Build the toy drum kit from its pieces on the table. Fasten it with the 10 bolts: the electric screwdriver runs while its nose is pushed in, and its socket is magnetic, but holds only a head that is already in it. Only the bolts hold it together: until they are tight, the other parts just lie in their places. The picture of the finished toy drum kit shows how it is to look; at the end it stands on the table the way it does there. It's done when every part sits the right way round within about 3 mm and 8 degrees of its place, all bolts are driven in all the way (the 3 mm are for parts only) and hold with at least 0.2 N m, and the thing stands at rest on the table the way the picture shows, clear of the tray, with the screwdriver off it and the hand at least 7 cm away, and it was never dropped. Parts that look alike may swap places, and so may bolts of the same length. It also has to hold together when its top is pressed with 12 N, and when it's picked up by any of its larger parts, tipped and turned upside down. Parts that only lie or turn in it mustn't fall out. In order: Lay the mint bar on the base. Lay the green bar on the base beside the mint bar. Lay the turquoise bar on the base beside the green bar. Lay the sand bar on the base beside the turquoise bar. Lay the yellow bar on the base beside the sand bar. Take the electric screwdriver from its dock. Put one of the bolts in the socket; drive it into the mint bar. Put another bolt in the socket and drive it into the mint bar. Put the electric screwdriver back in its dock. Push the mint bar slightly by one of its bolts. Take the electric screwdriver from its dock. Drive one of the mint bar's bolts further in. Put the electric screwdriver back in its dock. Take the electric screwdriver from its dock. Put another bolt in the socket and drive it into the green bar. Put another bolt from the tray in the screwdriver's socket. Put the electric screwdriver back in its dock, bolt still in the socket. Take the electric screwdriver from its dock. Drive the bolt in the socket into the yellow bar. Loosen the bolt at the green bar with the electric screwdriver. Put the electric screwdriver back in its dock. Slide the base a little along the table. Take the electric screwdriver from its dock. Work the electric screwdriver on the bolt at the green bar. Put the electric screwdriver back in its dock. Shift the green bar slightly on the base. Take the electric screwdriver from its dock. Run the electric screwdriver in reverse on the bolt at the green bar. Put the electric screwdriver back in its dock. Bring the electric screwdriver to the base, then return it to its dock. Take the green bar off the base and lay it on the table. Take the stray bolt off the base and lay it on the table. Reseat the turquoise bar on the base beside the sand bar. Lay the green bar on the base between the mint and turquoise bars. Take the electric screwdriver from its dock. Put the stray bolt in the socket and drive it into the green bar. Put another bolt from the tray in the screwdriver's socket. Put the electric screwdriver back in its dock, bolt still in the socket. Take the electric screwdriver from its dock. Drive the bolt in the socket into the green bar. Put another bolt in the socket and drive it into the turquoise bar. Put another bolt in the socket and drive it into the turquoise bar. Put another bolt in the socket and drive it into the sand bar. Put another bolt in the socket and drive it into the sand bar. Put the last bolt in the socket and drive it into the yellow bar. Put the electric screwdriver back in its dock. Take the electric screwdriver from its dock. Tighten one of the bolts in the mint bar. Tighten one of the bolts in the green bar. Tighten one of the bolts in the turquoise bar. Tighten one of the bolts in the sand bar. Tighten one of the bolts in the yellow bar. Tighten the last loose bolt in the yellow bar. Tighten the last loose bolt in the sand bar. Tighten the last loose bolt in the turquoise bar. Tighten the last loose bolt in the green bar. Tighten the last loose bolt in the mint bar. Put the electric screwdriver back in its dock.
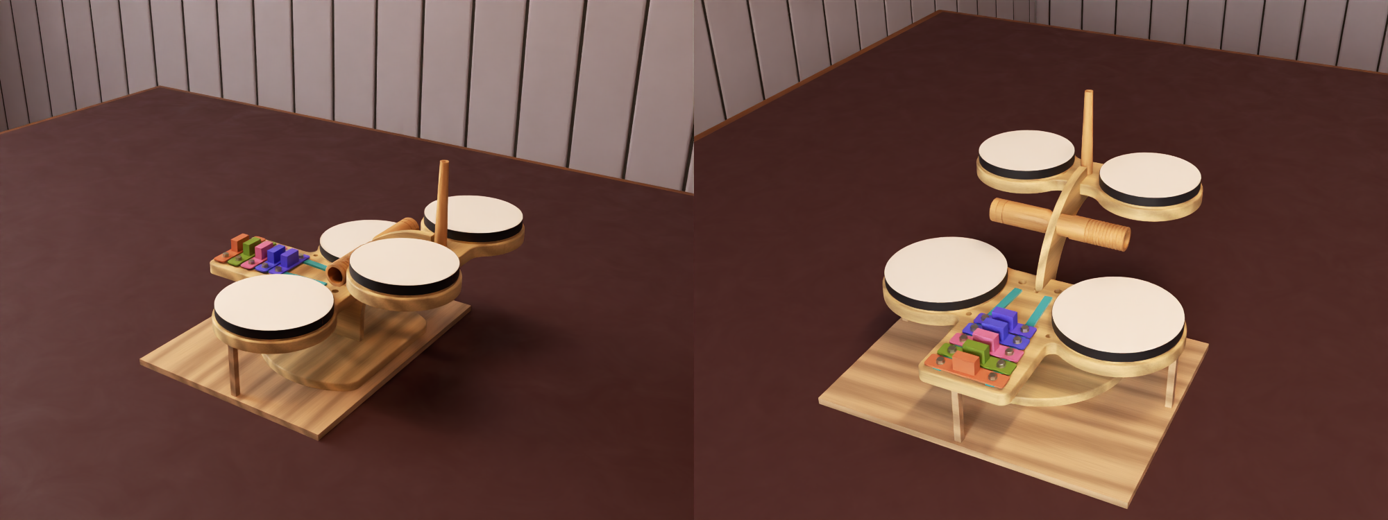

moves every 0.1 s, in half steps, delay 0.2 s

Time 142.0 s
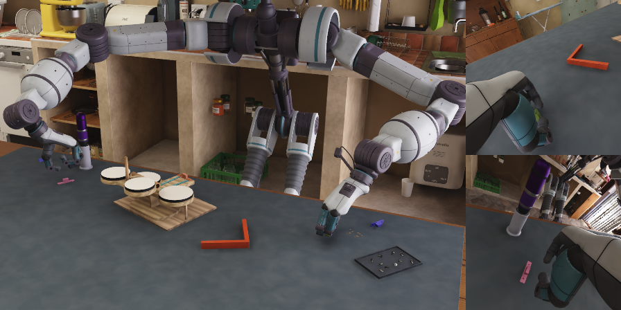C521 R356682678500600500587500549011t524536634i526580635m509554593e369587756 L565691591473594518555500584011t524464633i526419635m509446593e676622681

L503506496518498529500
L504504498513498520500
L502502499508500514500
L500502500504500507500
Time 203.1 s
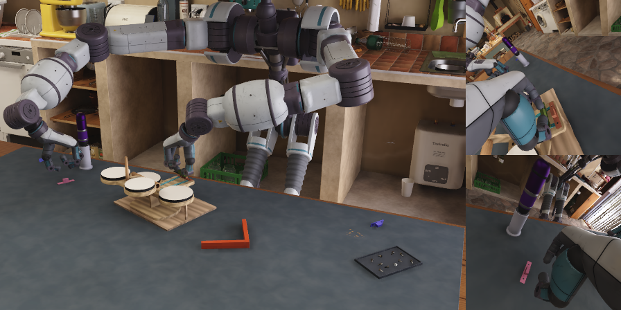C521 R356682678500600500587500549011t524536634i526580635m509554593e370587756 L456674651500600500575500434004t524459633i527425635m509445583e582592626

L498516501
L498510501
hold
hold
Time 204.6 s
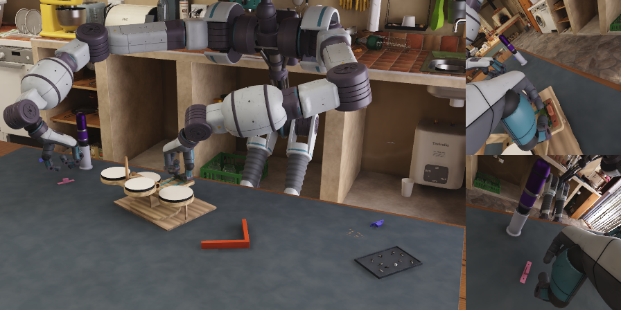C521 R356682678500600500587500549011t524536634i526580635m509554593e370587756 L456678651500600500574500433004t524459633i527425635m509445583e581595627

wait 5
L501502502
L501504502
Lt500498499
hold
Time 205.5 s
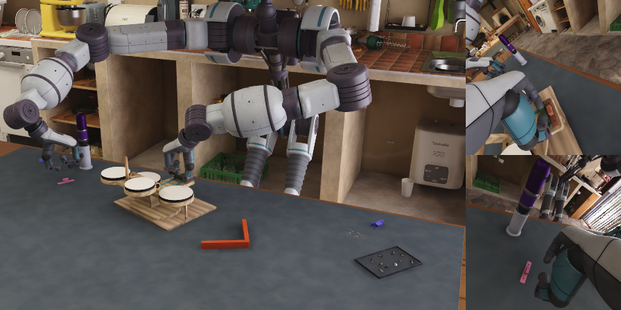C521 R356682678500600500587500549011t524536634i526580635m509554593e370587756 L456678652500600500574500433002t525458633i527425635m509445583e581595627

hold
hold
hold
L500502500
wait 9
Lt500499500i500501500
Lt500501500i500499500
hold
Lt500502500i500498500
Lt500502500
Lt500503500i499496500
Lt500504500i499495500
Lt500503500i499497500
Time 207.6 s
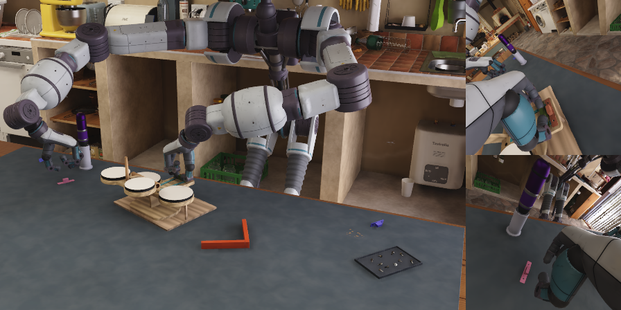C521 R356682678500600500587500549011t524536634i526580635m509554593e370587756 L456678652500600500574500433005t524460633i527424635m509445583e581595627

Li500499500
hold
L502500499
L503498501e499490498
hold
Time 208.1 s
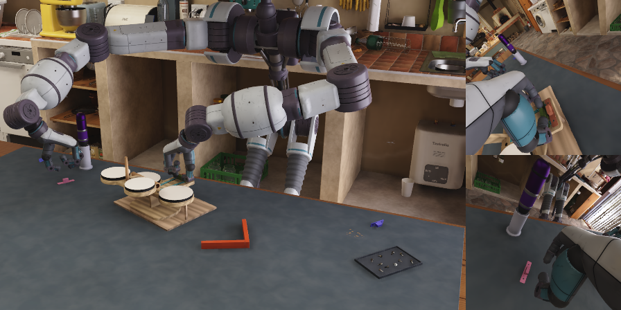C521 R356682678500600500587500549011t524536634i526580635m509554593e370587756 L456678652500600500574500433010t524463633i526420635m509445583e581595627

Lm500500502
L500498500t500501500m500501505
Lm500500507
L500496500t500501501i500499501m500500506
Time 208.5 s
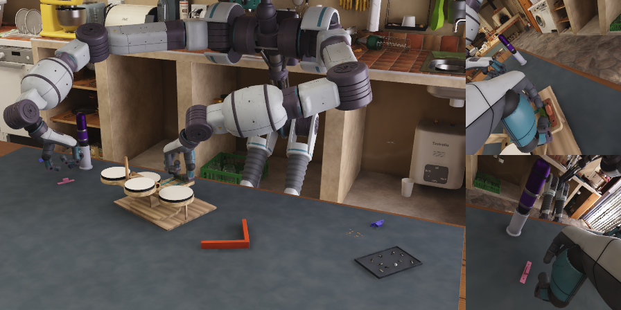C521 R356682678500600500587500549011t524536634i526580635m509554593e369587756 L456678652500600500574500433010t524463633i526420635m509446586e581594626

L502496499m500500504
L502488499
L503482501
L500478500m500500501
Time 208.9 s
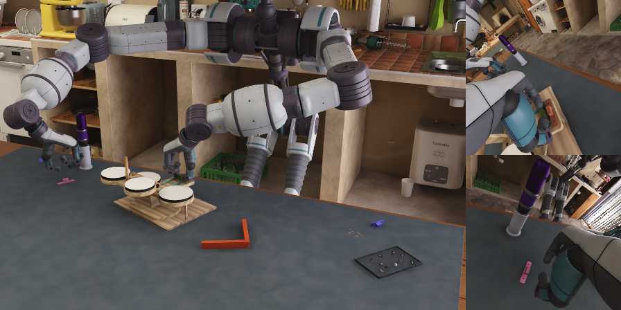C521 R356682678500600500587500549011t524536634i526580635m509554593e369587756 L456677652500600500574500433011t524464633i526419635m509446592e581594626

L499480498
L499484498
L500488500
hold
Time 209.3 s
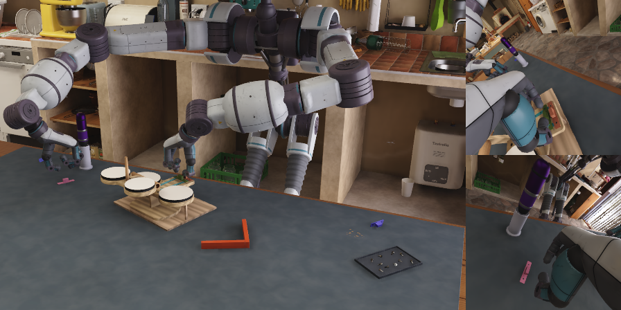C521 R356682678500600500587500549011t524536634i526580635m509554593e370587756 L456673651500600500574500433012t524465634i526419635m509446593e582592626

hold
hold
hold
hold
hold
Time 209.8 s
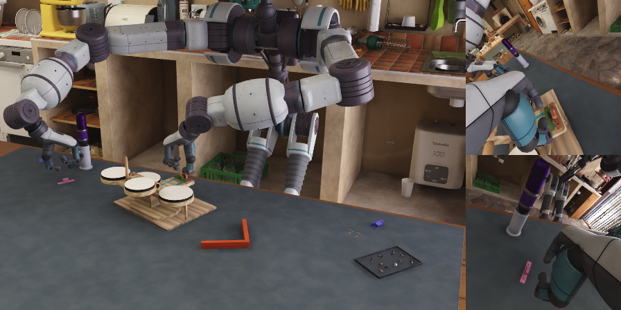C521 R356682678500600500587500549011t524536634i526580635m509554593e370587756 L456672652500600500574500433012t524465634i526419635m509446593e582591626

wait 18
Le503522501
L498500501e509550504
Le512570510
Le509574513
Le508576514
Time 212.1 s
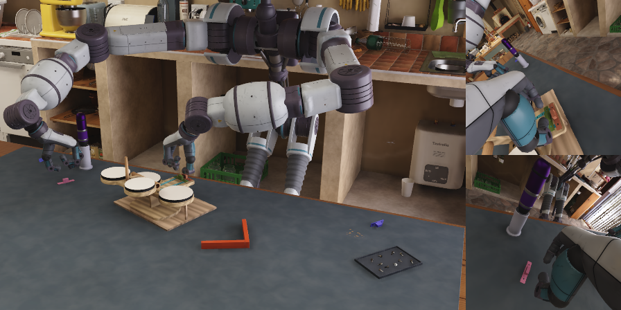C521 R356682678500600500587500549011t524536634i526580635m509554593e369587756 L456672652500600500574500433012t524465634i526419635m509446593e583600627

Le505578518
L500500500e501576520
Le498574522
Le495576525
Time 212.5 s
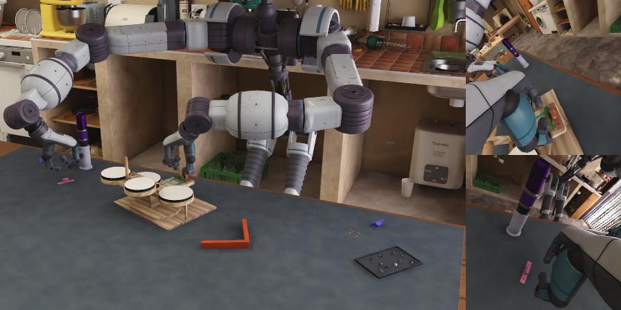C521 R356682678500600500587500549011t524536634i526580635m509554593e369587756 L456672652500600500574500433012t524465634i526419635m509446593e585616631

Le490574528
Le487572532
Le484574534
Le480572535
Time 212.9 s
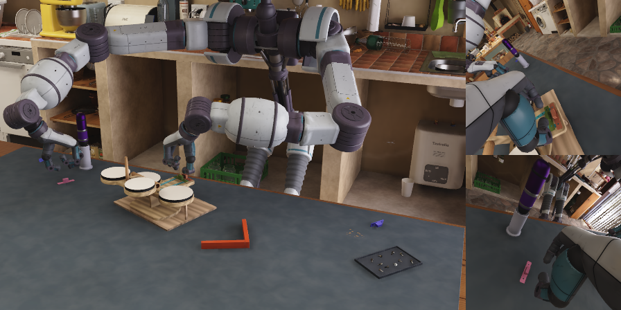C521 R356682678500600500587500549011t524536634i526580635m509554593e370587756 L456672652500600501574500433012t524465634i526419635m509446593e584632637

Le478570539
Le473568542
Le469566544
Le465564546
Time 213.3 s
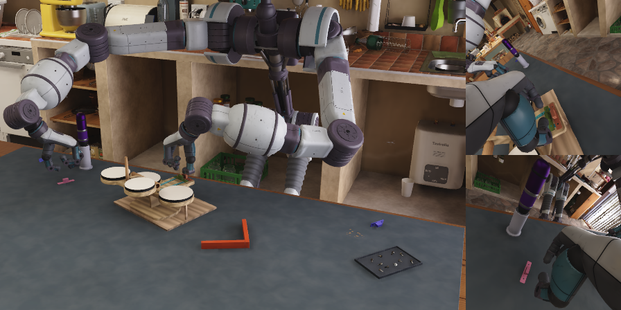C521 R356682678500600500587500549011t524536634i526580635m509554593e369587756 L456672651500600501574501433012t524465634i526419635m509446593e580647645

Le463560549
Le459558551
Le460550549
Le471530531
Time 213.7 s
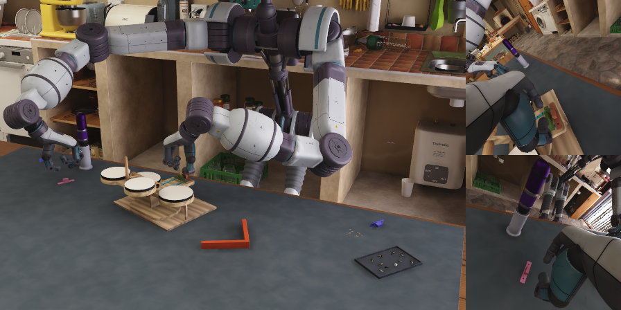C521 R356682678500600500587500549011t524536634i526580635m509554593e369587756 L457672651500600501574501433012t524465634i526419635m509446593e573660655

hold
hold
hold
hold
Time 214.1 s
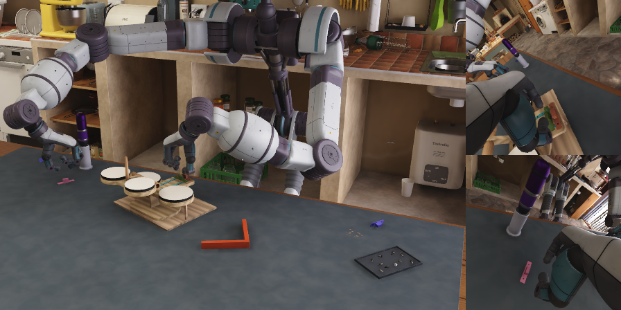C521 R356682678500600500587500549011t524536634i526580635m509554593e369587756 L456672652500600500574500433012t524465634i526419635m509446593e569664659

hold
L500498500
L505490497500498500500
L515482494500496500500
L533474489500492500500
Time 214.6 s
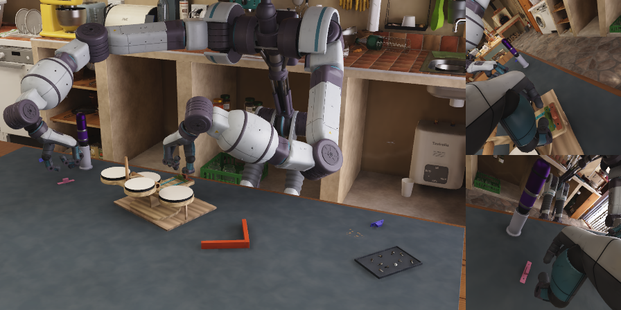C521 R356682678500600500587500549011t524536634i526580635m509554593e370587756 L457670651500600500575500434012t524465634i526419635m509446593e569664659

L553472485500488500500
L575478478500482500500
L589488475500480500500
L595496470500478500500
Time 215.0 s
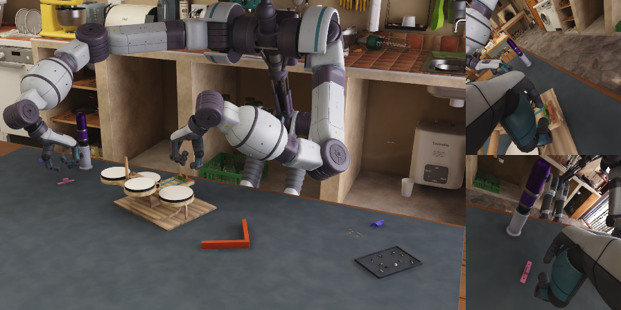C521 R356682678500600500587500549011t524536634i526580635m509554593e370587756 L469666648500600500581500442012t524465634i526419635m509446593e579664658

L597500469502476499500
L598498471502476499500
L598498471502478499500e593504521
L600498467499478498500
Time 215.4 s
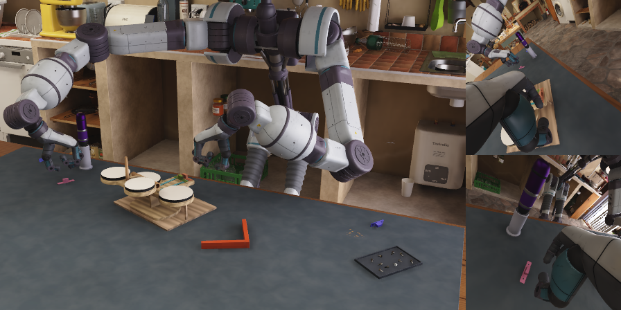C521 R356682678500600500587500549011t524536634i526580635m509554593e370587756 L487665642500600500589500454012t524465634i526419635m509446593e599665661

L600502462499476498500
L602502461500476500500
L603504463502478499500e590492533
L601500464501478497500
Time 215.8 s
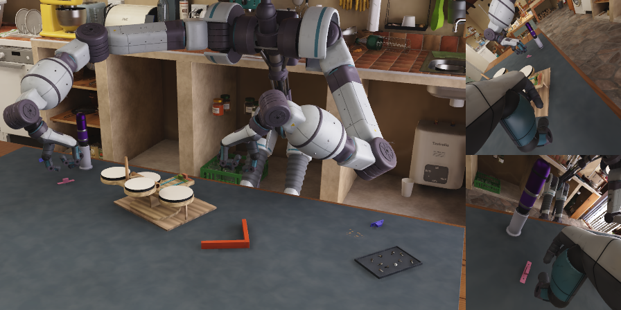C521 R356682678500600500587500549011t524536634i526580635m509554593e369587756 L508665635499600500595500470012t524465634i526419635m509446593e619665666

L597498466501476497500
L596496467500476500500
L597498469500478500500
L597498469499478498500e574482540
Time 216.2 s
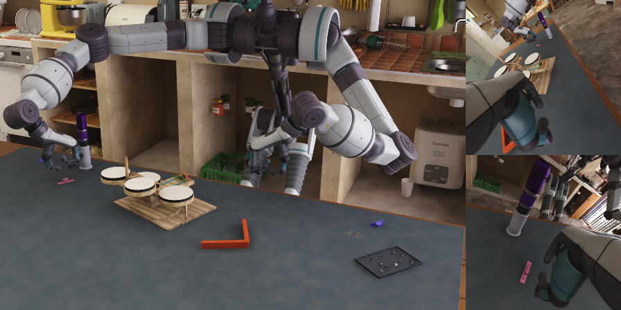C521 R356682678500600500587500549011t524536634i526580635m509554593e369587756 L529665628500600500599500487012t524465634i526419635m509446593e637662674

L594500468499478498500
L594502468500478500500
L597502466502478499500
L601502469501476497500
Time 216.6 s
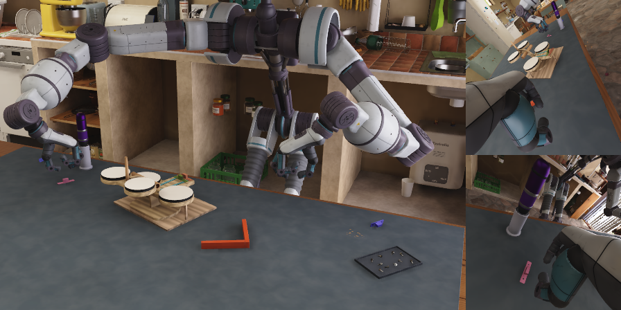C521 R356682678500600500587500549011t524536634i526580635m509554593e369587756 L549664621499600500600501503012t524465634i526419635m509446593e653657683

L602502470499476498500e558478549
L600502471499476498500
L599504472500476500500
L600504471499478498500
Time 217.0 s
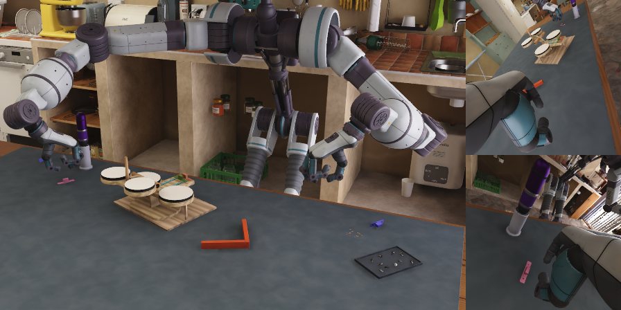C521 R356682678500600500587500549011t524536634i526580635m509554593e369587756 L573665614500600500598500522012t524465634i526419635m509446593e665653693

L601506469499478498500e531490545
L597506466501476497500
L593512466501476497500
L582526467499478498500
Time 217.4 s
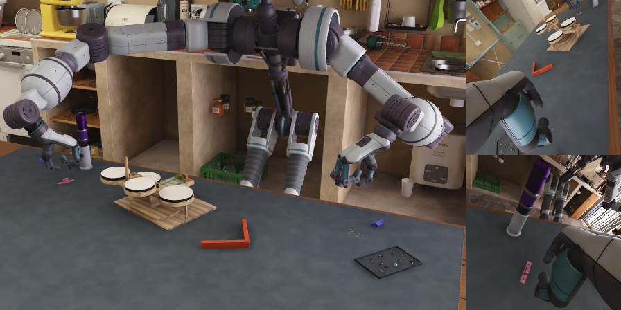C521 R356682678500600500587500549011t524536634i526580635m509554593e369587756 L593666607500600501592500538012t524465634i526419635m509446593e672650703

L569542472499480498500
L549556481499484498500
L535562488499486498500
L521552493499490498500
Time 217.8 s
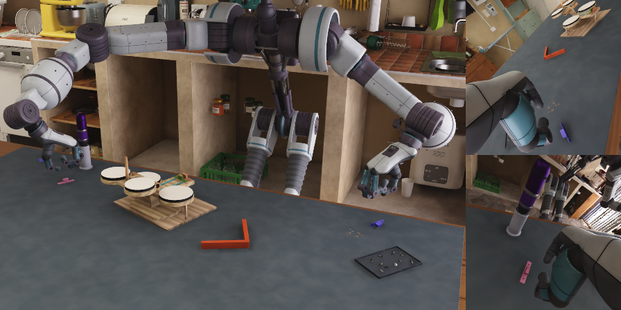C521 R356682678500600500587500549011t524536634i526580635m509554593e369587756 L607675602500600500587500550012t524465634i526419635m509446593e674652709

L512534498499494498500e491518514
L504516500
L500506500
hold
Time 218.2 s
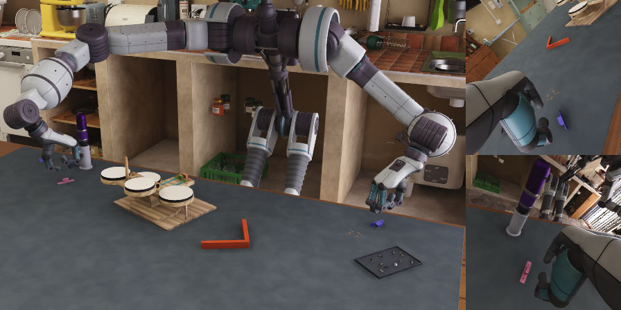C521 R356682678500600500587500549011t524536634i526580635m509554593e369587756 L609681602500600500584500554012t524465634i526419635m509446593e673656713

hold
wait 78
R500502500
R499508503
R497518506500498500500
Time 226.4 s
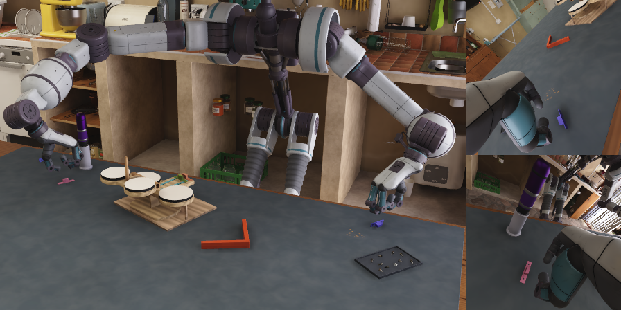C521 R356682678500600500587500549011t524536634i526580635m509554593e369587756 L609681601500600500585500553012t524465634i526419635m509446593e673655713

R493530513
R492540518
R491542521
R493538517500498500500
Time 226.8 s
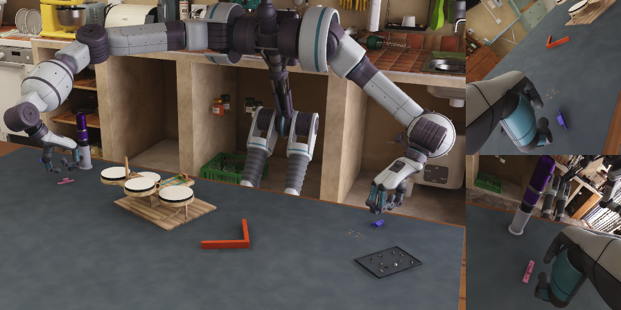C521 R355686680500600500587500549011t524536634i526580635m509554593e369590757 L609681601500600500585500553012t524465634i526419635m509446593e673655713

R497532511
R500524504
R501516502
R501510502
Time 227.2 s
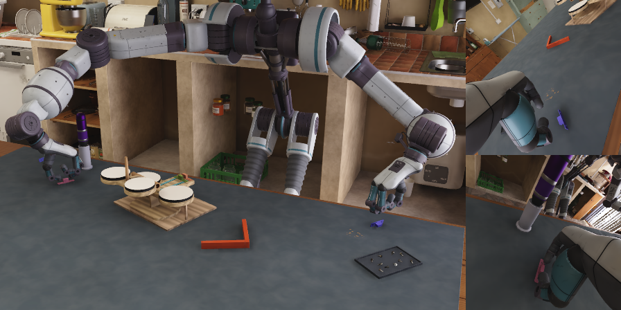C521 R354694683500600500587500550011t524536634i526580635m509554593e370593757 L609681601500600500585500553012t524465634i526419635m509446593e673655713

hold
hold
hold
R500502500
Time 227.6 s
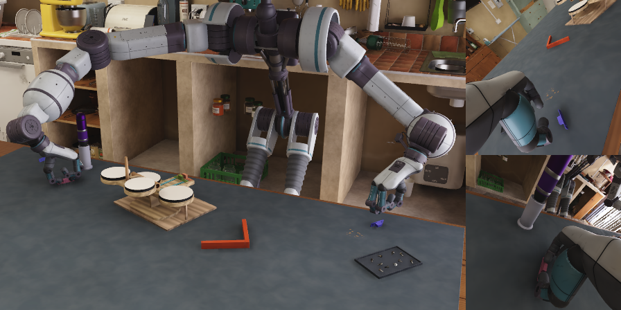C521 R354696683500600500587500550011t524536634i526581635m509554593e370594757 L609681601500600500585500553012t524465634i526419635m509446593e673655713

Ri500501500
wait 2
Rt500502500i500499501
R500498500t500502499i500499500
R501498502t500502499i500498500m500500497
R501498502t500502499i500498499m500499496
Rm500500496
Ri500499499m500500496
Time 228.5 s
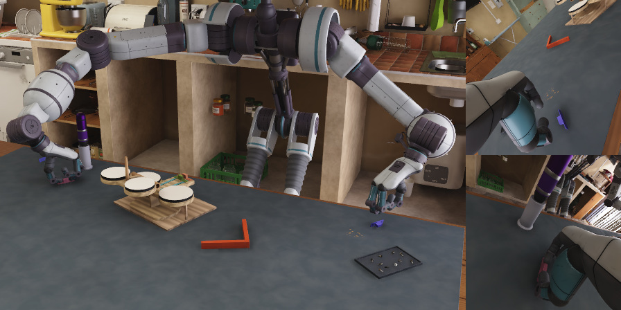C521 R354695683500600500587500550008t524538633i526579635m509554590e370594757 L609681601500600500585500553012t524465634i526419635m509446593e673655713

Rt500501500i500499500m500500496
Rt500501500i500499500m500500496
Rt500501500i500499500m500501497
Rt500502500i500499500
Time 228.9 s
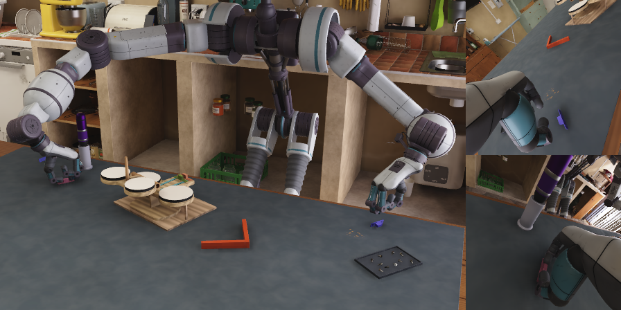C521 R354695683500600500587500550006t524539633i526577634m509554585e370594757 L609681601500600500585500553012t524465634i526419635m509446593e673655713

Ri500499500
Ri500499500
Ri500498500
Rt500502500
hold
Rt500502499
Rt500502499i500498499
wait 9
R499494498
R501484497e499486503
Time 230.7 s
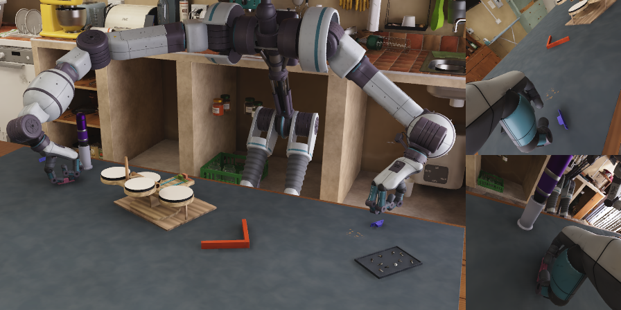C521 R354695683500600500587500550004t524541633i527576635m509555583e370594757 L609681601500600500585500553012t524465634i526419635m509446593e673655713

R507466496498504501500
R515448494500508500500
R527428490500512500500
R535420488500514500500e493464529
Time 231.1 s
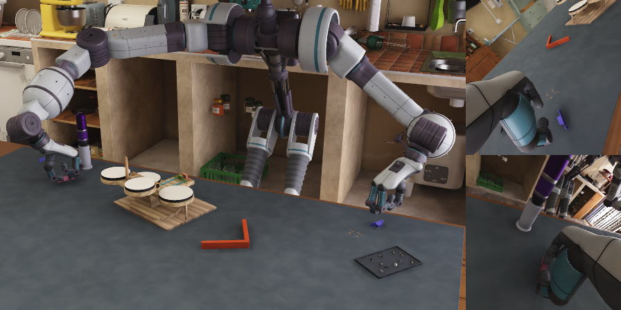C521 R355690683499600500587501548004t524541633i527576635m509555583e369590760 L609681601500600500585500553012t524465634i526419635m509446593e673656713

R543420486499516498500
R550428483501520497500
R561446479501526497500e496480522
R573464472501530497500
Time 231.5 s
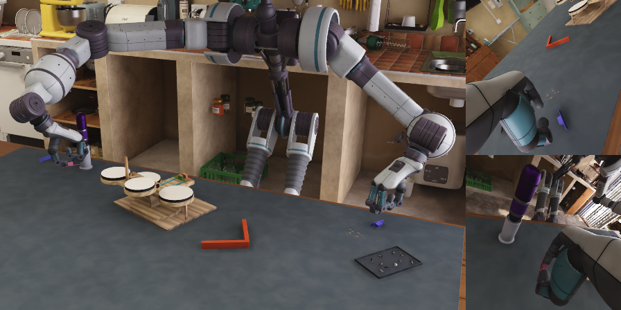C521 R363674680499600499592501539004t524541633i527576635m509555583e367584766 L609681601500600500585500553012t524465634i526419635m509446593e673655713

R585480468499534498500
R593492466499536498500e497496515
R597498469499536498500
R598500470499536498500
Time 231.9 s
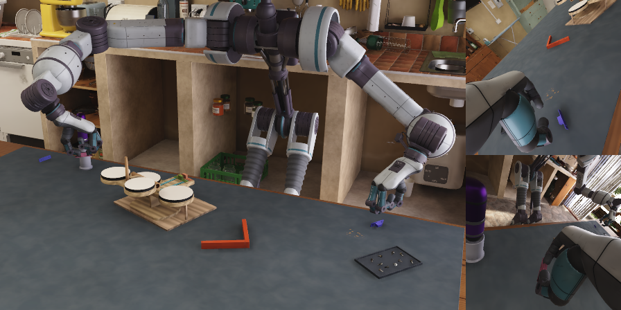C521 R379667674499600500598501517004t524541633i527576635m509555583e367581769 L609681601500600500585500553012t524465634i526419635m509446593e673656713

R601498469499538498500e498496510
R606500468498538496500 Le499496503
R607502468498538496500
R604502465496538497500
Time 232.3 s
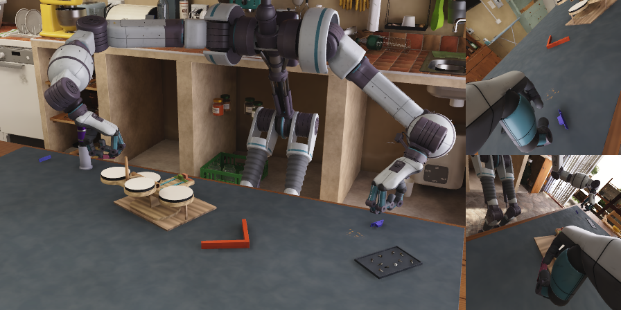C521 R399667668499600501600501491004t524541633i527576635m509555583e367580770 L609681601500600500585500553012t524465634i526419635m509446593e673656712

R604510465497538499500
R605502462497538499500e504492478
R608502465497538499500
R607502468496538497500e507476462
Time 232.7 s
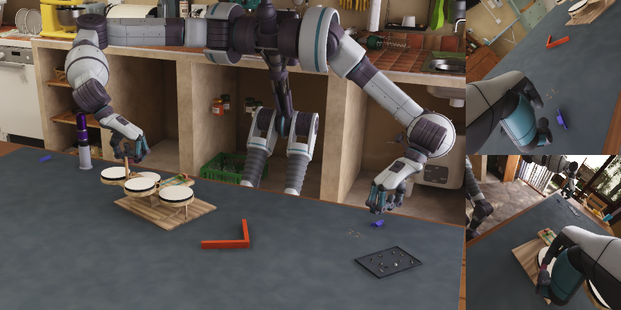C521 R421668660499600501593501464004t524541633i527576635m509555583e367579767 L609681601500600500585500553012t524465634i526419635m509446593e673655713

R599504470496536497500 Le500504500
R589500471497534499500e513468452
R577500470497530499500 Le498492501
R564526479499526498500e516486449
